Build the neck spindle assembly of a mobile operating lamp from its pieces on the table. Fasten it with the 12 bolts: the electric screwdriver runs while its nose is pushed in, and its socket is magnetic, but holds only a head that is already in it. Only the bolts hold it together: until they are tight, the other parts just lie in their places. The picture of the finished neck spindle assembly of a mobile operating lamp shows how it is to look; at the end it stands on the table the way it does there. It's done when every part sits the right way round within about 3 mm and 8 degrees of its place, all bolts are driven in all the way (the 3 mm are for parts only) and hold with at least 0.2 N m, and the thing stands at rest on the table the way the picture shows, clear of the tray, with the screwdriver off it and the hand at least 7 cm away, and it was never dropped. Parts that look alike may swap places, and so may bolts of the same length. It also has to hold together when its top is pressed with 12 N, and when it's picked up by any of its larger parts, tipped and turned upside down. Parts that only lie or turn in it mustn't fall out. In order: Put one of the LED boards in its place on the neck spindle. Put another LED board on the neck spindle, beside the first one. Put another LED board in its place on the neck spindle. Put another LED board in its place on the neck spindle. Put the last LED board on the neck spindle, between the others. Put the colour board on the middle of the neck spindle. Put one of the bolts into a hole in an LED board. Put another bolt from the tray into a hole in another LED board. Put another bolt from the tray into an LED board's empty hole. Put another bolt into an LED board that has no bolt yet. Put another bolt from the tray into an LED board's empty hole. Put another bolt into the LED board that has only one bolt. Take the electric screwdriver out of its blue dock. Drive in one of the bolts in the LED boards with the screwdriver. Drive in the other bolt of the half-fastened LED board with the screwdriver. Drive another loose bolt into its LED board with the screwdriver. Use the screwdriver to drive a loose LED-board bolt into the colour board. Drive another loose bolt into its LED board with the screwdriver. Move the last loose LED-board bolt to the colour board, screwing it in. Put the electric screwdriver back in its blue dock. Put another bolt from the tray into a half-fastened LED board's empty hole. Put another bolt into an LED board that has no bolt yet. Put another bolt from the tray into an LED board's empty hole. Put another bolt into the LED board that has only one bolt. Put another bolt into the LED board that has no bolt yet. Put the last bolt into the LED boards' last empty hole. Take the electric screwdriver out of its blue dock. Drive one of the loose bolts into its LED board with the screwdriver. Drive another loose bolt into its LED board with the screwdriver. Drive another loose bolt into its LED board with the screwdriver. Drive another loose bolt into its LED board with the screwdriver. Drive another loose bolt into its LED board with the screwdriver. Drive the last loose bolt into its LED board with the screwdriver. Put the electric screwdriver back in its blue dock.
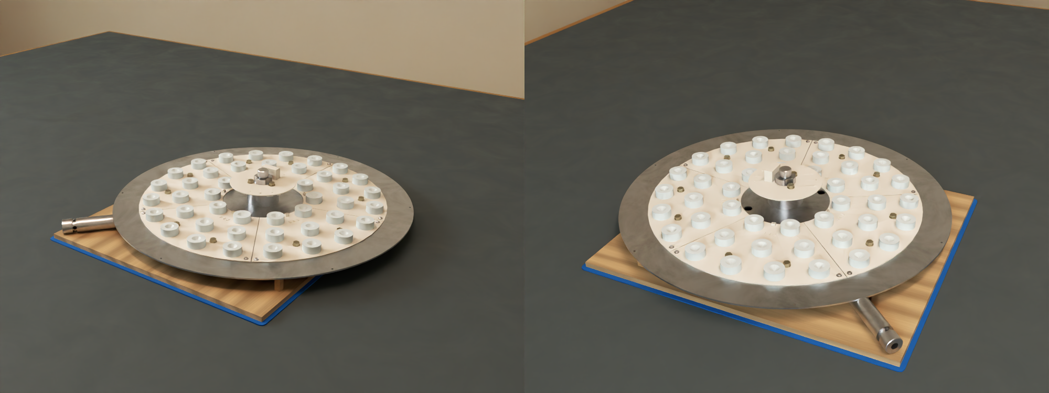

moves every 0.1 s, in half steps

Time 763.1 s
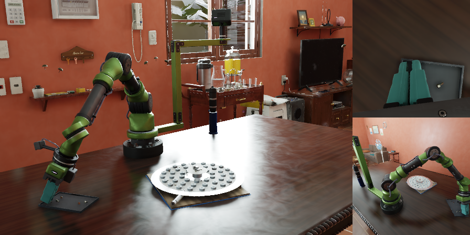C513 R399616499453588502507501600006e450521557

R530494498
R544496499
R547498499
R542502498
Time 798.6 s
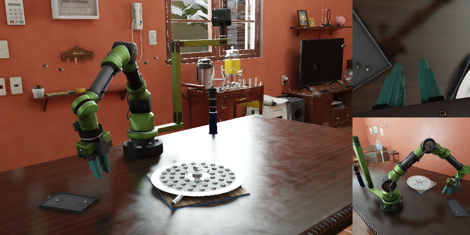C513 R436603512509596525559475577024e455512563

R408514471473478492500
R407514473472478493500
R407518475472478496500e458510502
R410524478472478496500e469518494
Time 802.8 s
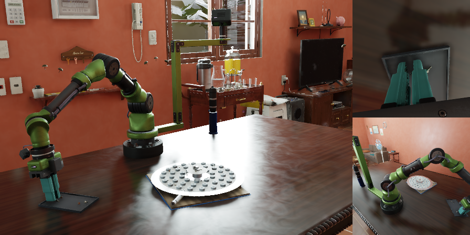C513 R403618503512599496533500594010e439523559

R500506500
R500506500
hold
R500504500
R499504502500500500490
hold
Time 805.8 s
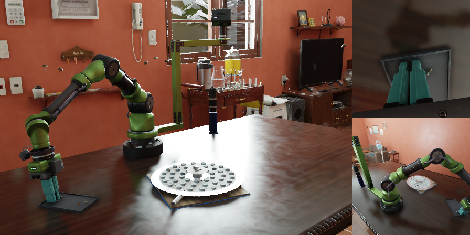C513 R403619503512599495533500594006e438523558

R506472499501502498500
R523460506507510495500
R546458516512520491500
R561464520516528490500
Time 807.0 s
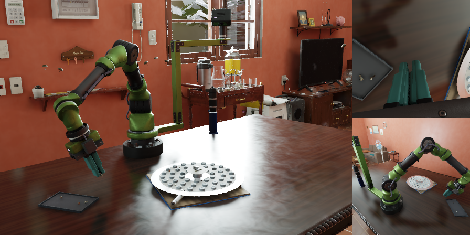C513 R438602515533593516574464557006e456512564

R563488529523528493500
R565492531525528494500
R566496532527528495500
R566496532527528495500
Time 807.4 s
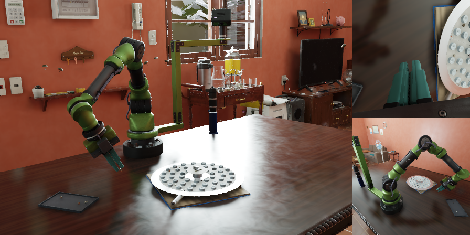C513 R451601521540588524581453535006e461510566

R565496531525528497500
R565496531527526498500
R562496531528526497500
R562496531528526497500
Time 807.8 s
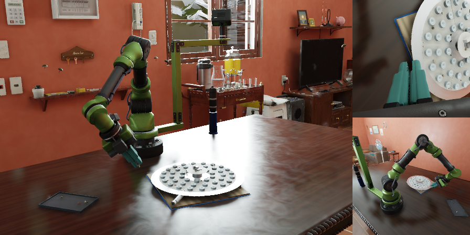C513 R465600528548582532585448507006e466509567

R564498532528524499500e530500503
R562498534530522501500
R560498534530524501500
R558498533530524501500
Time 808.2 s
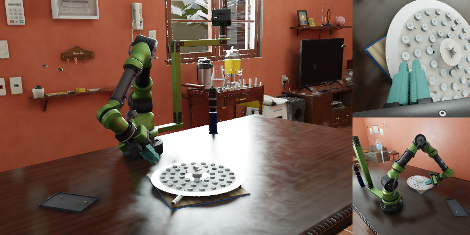C513 R481599536556573540583449476006e473508568

R560496534530522501500
R560498537532520502500
R560500537532520502500
R557500537533520503500
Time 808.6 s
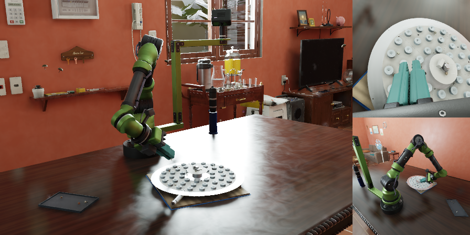C513 R494599544562563547578459452006e478509570

R556500536533518503500e532508502
R554504535533518503500
R553508536535518504500
R553510536533516506500
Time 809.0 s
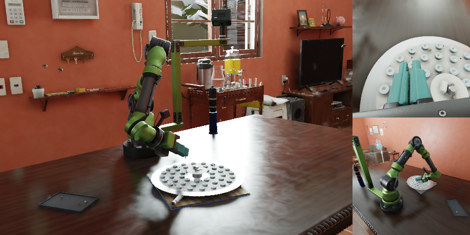C513 R506600552567552553571476433006e484511570

R551512535532514505500
R545514530530512503500
R536518526526510505500
R526522518518508504500
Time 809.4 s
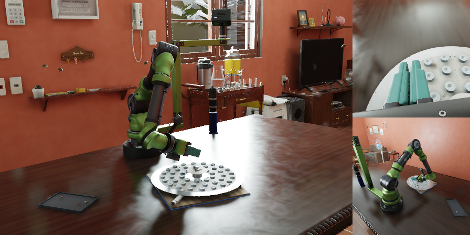C513 R516603559570542557564496424006e490515569

R517524511512506501500
R508518506
hold
hold
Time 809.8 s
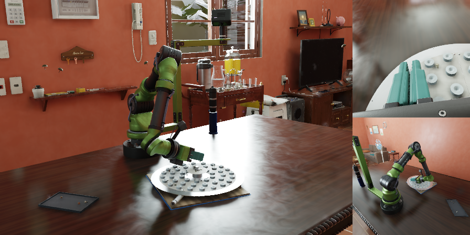C513 R518607561572540557562500422006e492518567

hold
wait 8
R498502499
R498504496
R498508496
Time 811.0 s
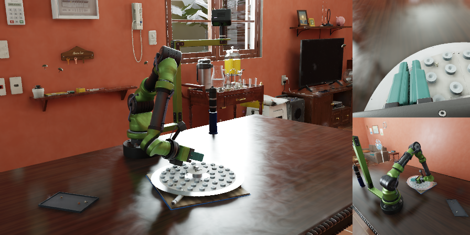C513 R518607560572540557562500422006e492519567

R498508499
R498506499
R500506500
R500508500
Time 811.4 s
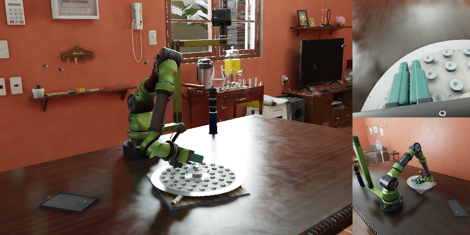C513 R518609560572540557563500422006e492520566

R500506500
R500504500
R499504502
hold
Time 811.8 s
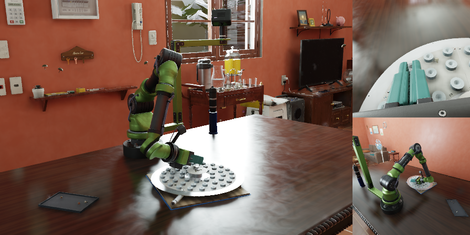C513 R518610560572540557562500422006e493521565

hold
hold
hold
hold
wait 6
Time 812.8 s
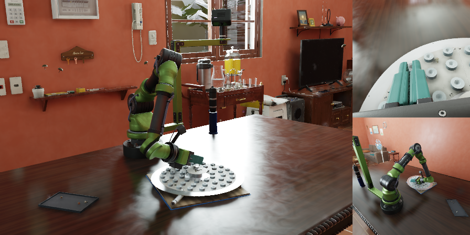C513 R518610560572540557562500422006e492521565

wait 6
R500502500
hold
R500504500
hold
hold
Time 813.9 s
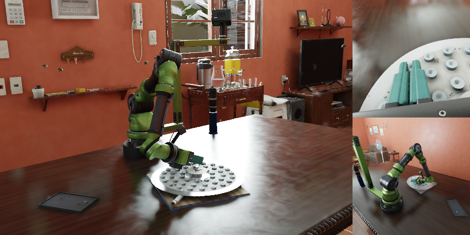C513 R518610560572539557562500422006e492521565

hold
hold
hold
hold
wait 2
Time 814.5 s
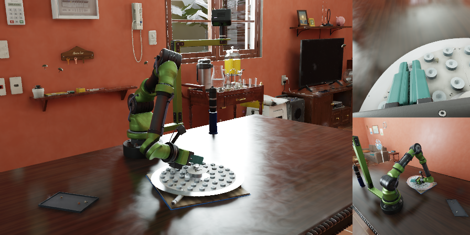C513 R518610560572539557562500422006e492521565

hold
hold
hold
hold
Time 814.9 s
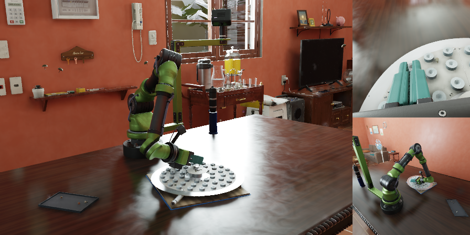C513 R518610560572539557562500422006e492521565

hold
hold
hold
hold
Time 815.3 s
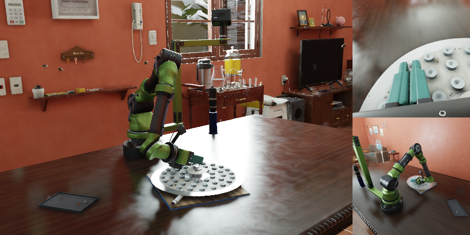C513 R518610560572539557562500422006e492521565

hold
R500502500
R502502501
R503502502e512504504
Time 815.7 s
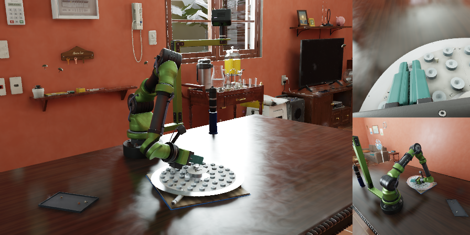C513 R518610560572540557562500422006e492521565

R503504505
hold
R503504502
hold
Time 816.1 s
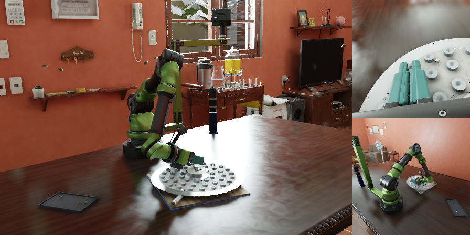C513 R518610561572540557562500422006e494521565

R503500500
R500500500
hold
hold
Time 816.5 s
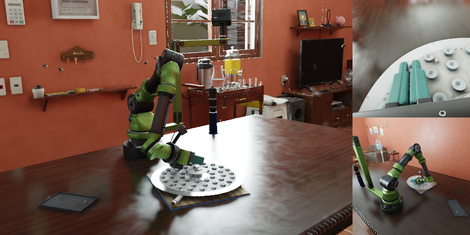C513 R518610561572540557562500422006e494521565

hold
hold
hold
hold
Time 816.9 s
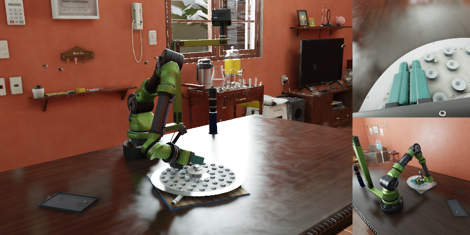C513 R518610561572540557562500422006e494521565

hold
hold
hold
hold
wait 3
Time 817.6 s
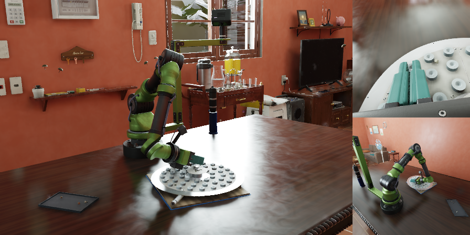C513 R518610561572540557562500422006e494521565

hold
hold
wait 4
R500502500
hold
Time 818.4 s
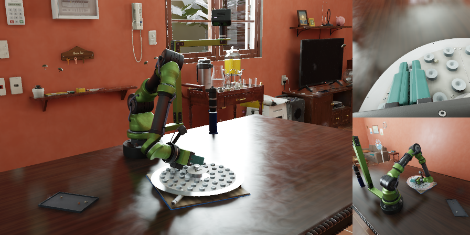C513 R518610561572540557562500422006e494521565

R499502502
hold
R499502502
hold
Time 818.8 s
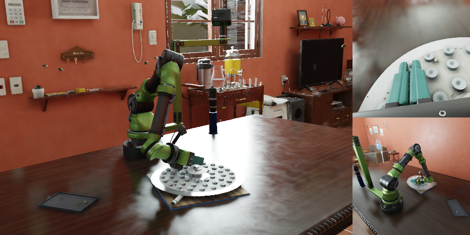C513 R518611561572540557562500422006e494522565

R500502503
R502502504
R499502504
R498500503
R497502500
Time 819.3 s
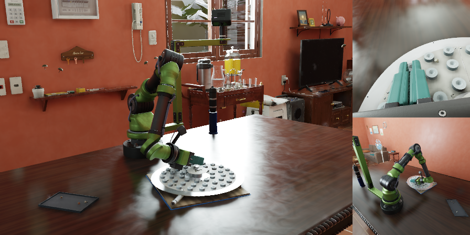C513 R518611561572540557562499422006e494521565

R498502499502498501500
R501502498
R503502500
R503502502
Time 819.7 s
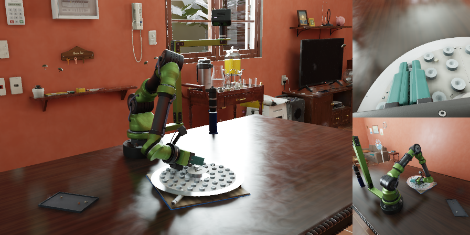C513 R518611560571540558563500422006e494522565

R499502504
R498500503
R497500500
hold
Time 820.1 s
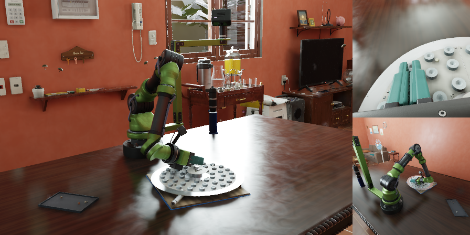C513 R518611561571540558563500422006e494522565

R499502502
R500502503
hold
hold
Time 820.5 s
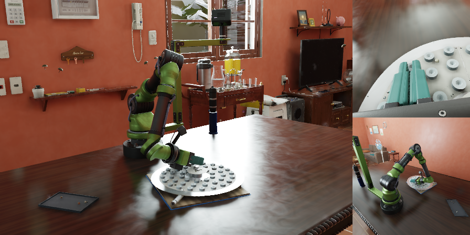C513 R518611561572540557563500422006e494522565

hold
hold
hold
hold
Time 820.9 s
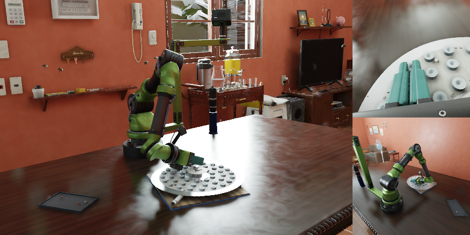C513 R518611561572540557563500422006e494522565

hold
hold
hold
hold
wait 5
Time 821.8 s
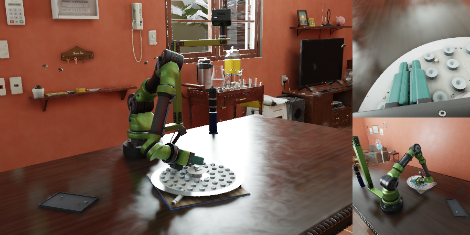C513 R518611561572540557563500422006e494522565

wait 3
R499500502
hold
hold
R497500500
R496500499
R497502498
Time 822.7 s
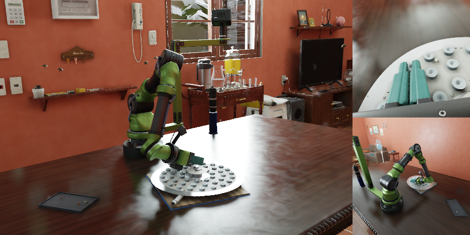C513 R518611561572540557562500422006e494522565

R501502498
R503502500
R502502504
R499502504
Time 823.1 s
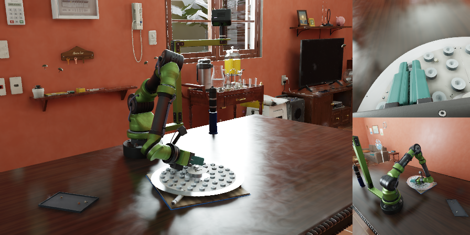C513 R518611561572540557563500422006e494522565

R496502502
hold
R500504500
R502504501
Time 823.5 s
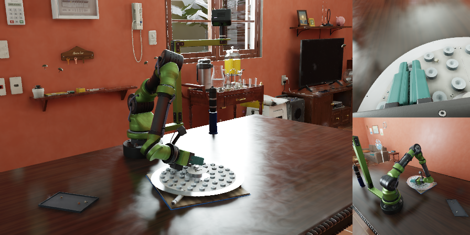C513 R518611561572539557562500422006e494522565

R502502504
hold
R500502503
R499502502
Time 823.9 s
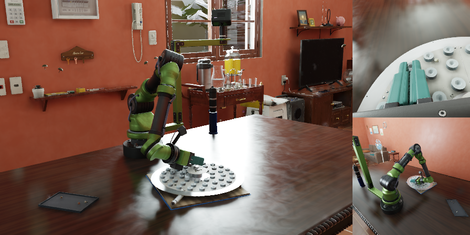C513 R518611561572540557562500422006e494522565

hold
hold
hold
hold
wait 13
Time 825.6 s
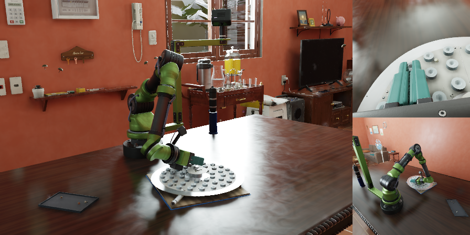C513 R518611561572540557563500422006e494522565

R500502500500500500514
R500502500500500500506
hold
hold
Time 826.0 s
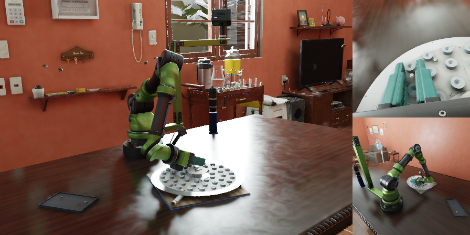C513 R518611560572539557562500422017e494522565

hold
R499498502
R501496498
R500494497
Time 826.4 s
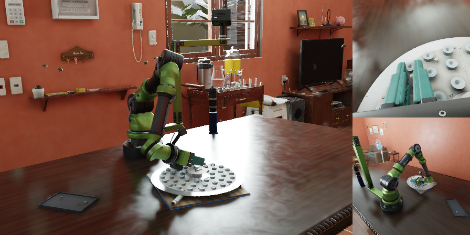C513 R518611560572540557563500422012e494522565

R495492496500500500512
R495490496
R497488498
R497488498
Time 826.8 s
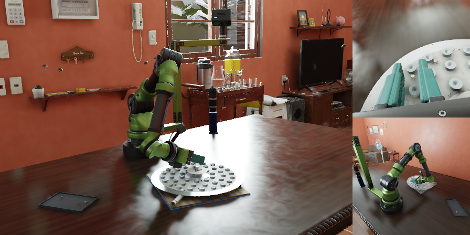C513 R517608560572540557562500422024e493520565

R497488498
R497492498
R498494499
hold
